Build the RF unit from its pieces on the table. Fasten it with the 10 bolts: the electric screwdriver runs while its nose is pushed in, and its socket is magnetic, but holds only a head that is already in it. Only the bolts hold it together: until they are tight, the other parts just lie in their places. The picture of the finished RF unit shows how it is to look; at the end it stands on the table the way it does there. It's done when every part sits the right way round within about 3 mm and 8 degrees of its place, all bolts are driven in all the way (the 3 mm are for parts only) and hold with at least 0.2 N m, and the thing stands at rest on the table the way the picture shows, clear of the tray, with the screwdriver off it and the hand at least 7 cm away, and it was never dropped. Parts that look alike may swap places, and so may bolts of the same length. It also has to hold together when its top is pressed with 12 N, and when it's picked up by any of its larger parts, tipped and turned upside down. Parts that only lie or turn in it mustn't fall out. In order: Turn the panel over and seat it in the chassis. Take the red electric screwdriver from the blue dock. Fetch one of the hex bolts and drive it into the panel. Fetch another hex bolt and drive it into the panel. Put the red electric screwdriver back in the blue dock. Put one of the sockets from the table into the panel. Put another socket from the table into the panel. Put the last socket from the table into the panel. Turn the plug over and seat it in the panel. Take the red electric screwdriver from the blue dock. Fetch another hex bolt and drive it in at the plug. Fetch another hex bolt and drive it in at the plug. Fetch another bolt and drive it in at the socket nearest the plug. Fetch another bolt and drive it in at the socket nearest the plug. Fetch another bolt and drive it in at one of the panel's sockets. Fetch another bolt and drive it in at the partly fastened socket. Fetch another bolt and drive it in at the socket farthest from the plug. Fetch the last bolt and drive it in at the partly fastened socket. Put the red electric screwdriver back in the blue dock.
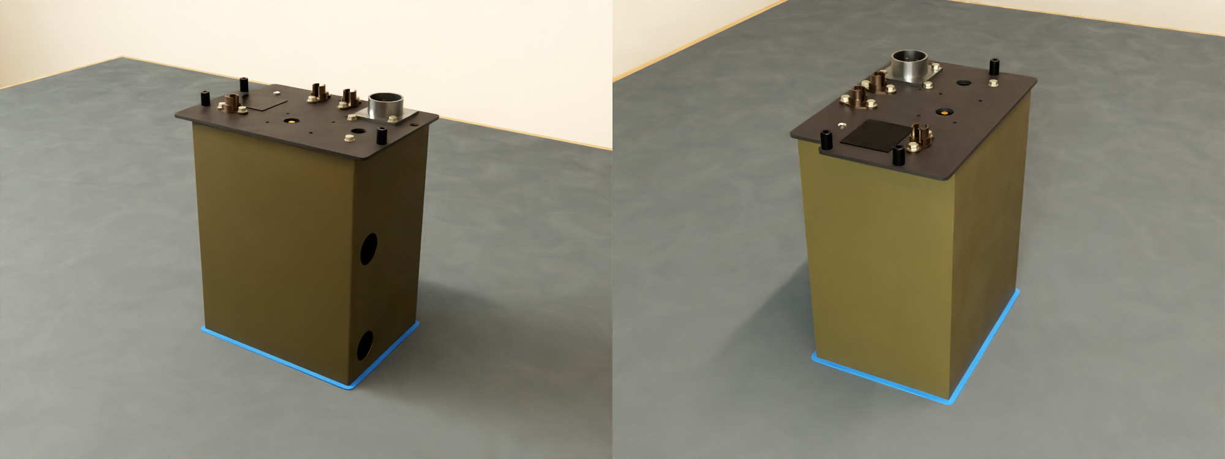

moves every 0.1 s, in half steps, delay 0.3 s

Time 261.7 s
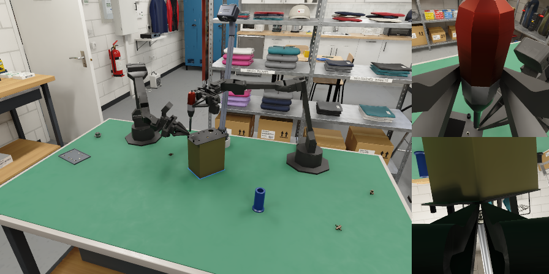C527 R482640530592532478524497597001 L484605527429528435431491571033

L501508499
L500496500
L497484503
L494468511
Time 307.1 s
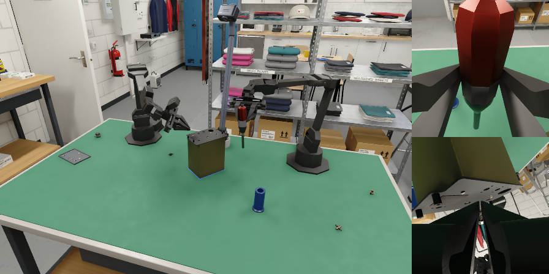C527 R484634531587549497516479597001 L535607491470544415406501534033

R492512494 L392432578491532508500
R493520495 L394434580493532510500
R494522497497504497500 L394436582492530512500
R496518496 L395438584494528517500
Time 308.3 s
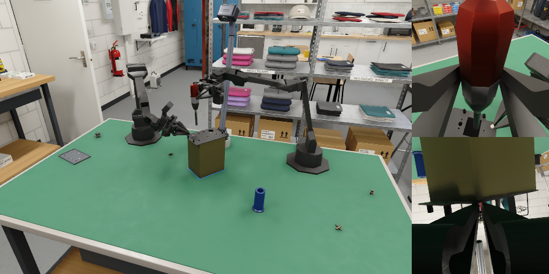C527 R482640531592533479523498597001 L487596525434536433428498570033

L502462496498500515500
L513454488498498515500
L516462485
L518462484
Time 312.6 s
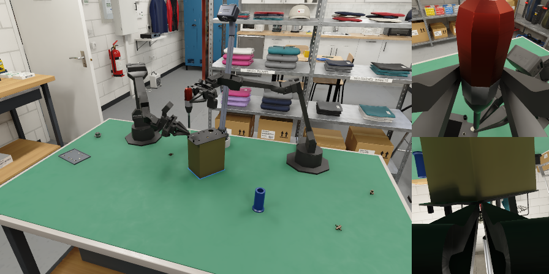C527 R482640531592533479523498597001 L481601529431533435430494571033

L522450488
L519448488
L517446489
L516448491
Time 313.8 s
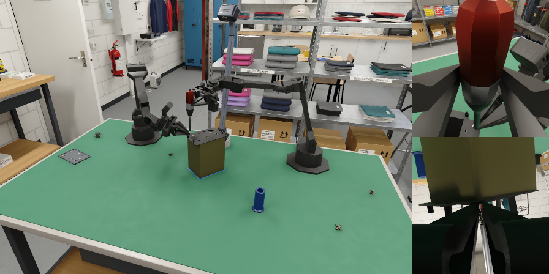C527 R482640531592532479524497597001 L483604528431532435430493571033

hold
hold
hold
hold
hold
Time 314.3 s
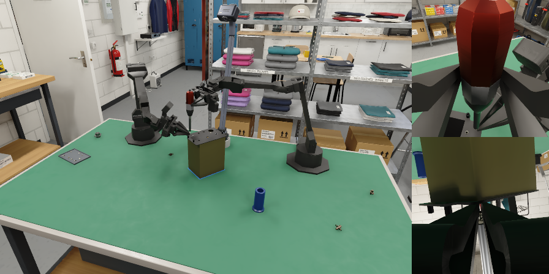C527 R482640531592532479524497597001 L483604527431532435430493571033

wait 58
L511462500
L514474503
L514484503
L513494499
L513500496
L510502496
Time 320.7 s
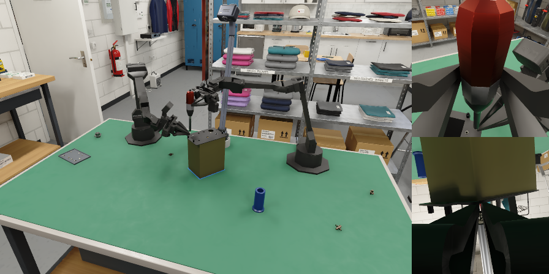C527 R482640531592532478524497597001 L483605527431531435430493571033

L509506495
L507508496
L507506496
L507508496
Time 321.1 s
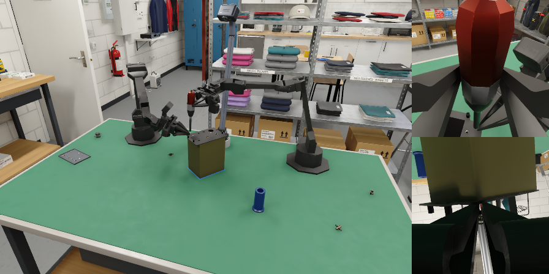C527 R482640531592532478524497597001 L484605528430528435430491571033

L504508496
L503504497
L499494499
L496482504
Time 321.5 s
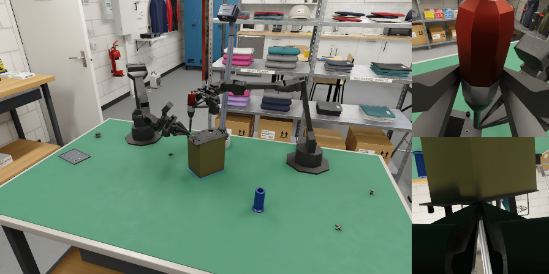C527 R482640531592532478524498597000 L484607527430528435430491571033

R501484499497500497500 L504472499500500506500
hold
hold
hold
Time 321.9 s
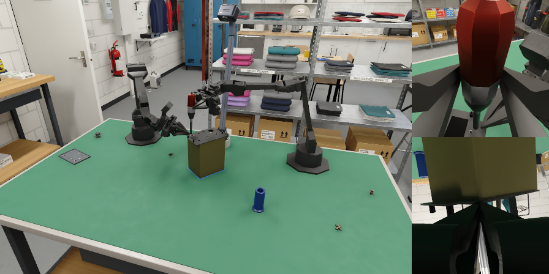C527 R482640530592532478524498597000 L484607526431529434430493571033

hold
hold
hold
hold
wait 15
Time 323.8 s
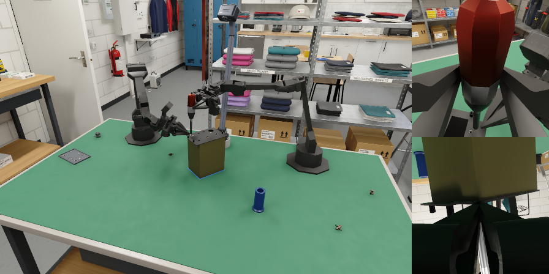C527 R482640530592532478524498597000 L484607526431529434429492570033

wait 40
R500482497 L504472499
R493462495493502495500 L500454494
R485436492490502493514 L496432490501500501500
R470428497490502493509 L495418488
R460434501492502494500 L498412486500500506500
R457448507 L502426487
R461458508
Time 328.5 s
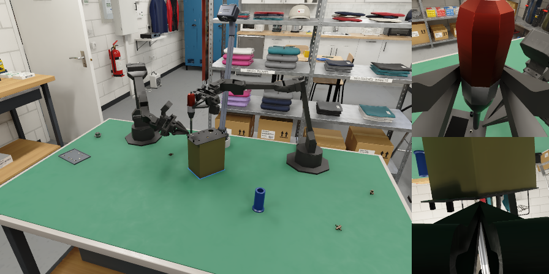C527 R481638531592532478524498597000 L484606526431531434430494571033

R473468509 L503452492
R484474506
hold
hold
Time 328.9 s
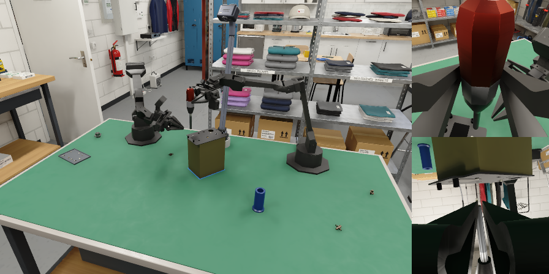C527 R475632531592530477525499597007 L483601526431532435430494571033

hold
R496480501
hold
hold
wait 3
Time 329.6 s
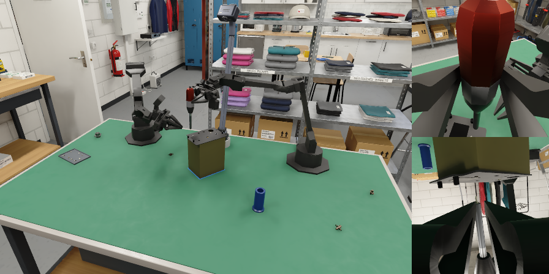C527 R474632532592530477524499597008 L483600526431532435430494571033

hold
hold
hold
hold
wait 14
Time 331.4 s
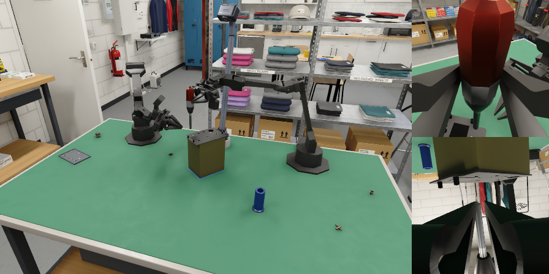C527 R474632532592530477524499597008 L483600526431532435430494571033

hold
hold
hold
hold
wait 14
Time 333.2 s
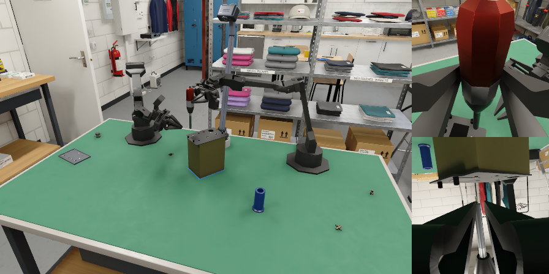C527 R474632532592530477524499597008 L483600525431532435430494571033

hold
hold
hold
hold
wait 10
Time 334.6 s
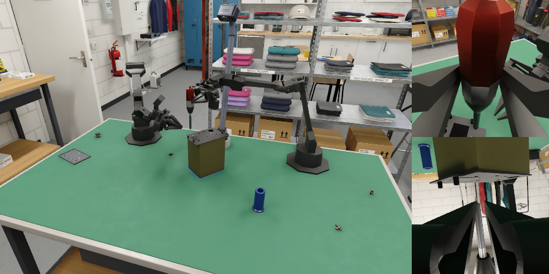C527 R474632532592530477524499597008 L483600525431532435430494571033

hold
hold
hold
hold
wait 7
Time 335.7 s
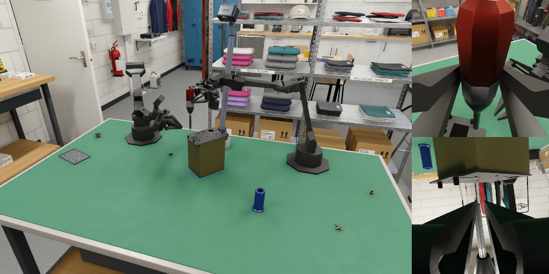C527 R474632532592530477524499597008 L483600525431532435430494571033

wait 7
R497482503493500501500 L513454496500500508500
R494484508483494508500 L530442505502504511500
R490490515468486519500 L553430513506508516500
R485498525454476529500 L580418519513508520500
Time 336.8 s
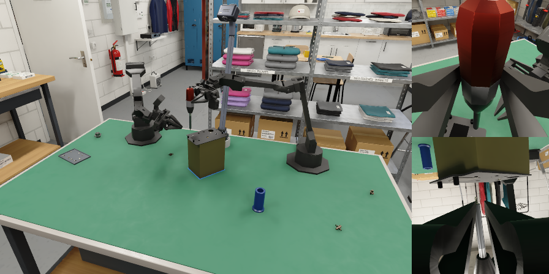C527 R474632532592530477524499597008 L483600525431532435430494571033

R480508535445468538500 L600412522519504523500
R477518540440460544500 L613430518518494519500
R476526544440452547500 L618452513509490513500
R474532549443446550500 L613470507498490504500
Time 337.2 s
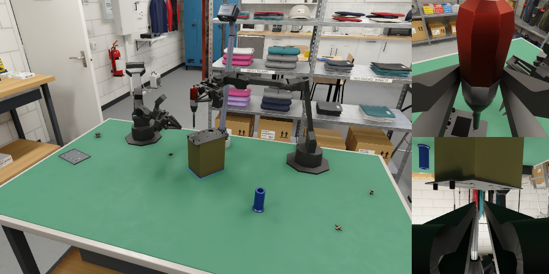C527 R472634535590538480515515598008 L489598527429533438431489572033

R476536550444442549540 L600476502487496501500
R474536549446438550540 L585478500484498501500
R474536546447436549540 L569480498486500502500
R471538546452434548540 L552482498488502505500
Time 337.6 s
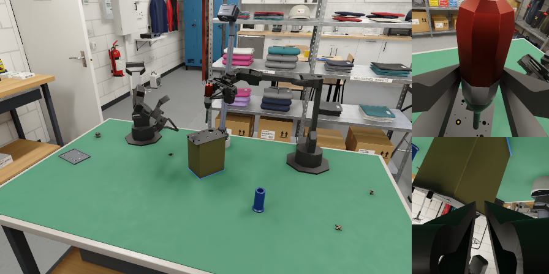C527 R468640541582556489482543588008 L505597529432535436428485568033

R472540543456430546533 L537484496491502505500
R470544541460428545500 L526484490495500507500
R472546540464424544500 L519484488
R473544539467424544500 L516482488498498510500
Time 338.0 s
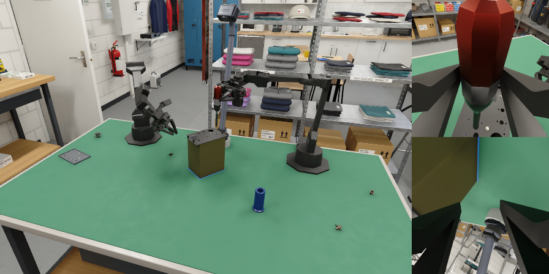C527 R464649549566575498442553562042 L514600529434534433427492568033

R473542536469422543500 L515480486
R473540533472420540500
R473536530473418539500
R474532524475420537500 L512464489
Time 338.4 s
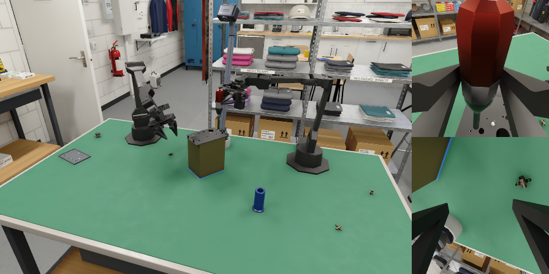C527 R459656555545589505412543522061 L515603528434534433427493568033

R478526520475422534500
R482522516478428529500
R487516512479434525500
R491512508484444521500
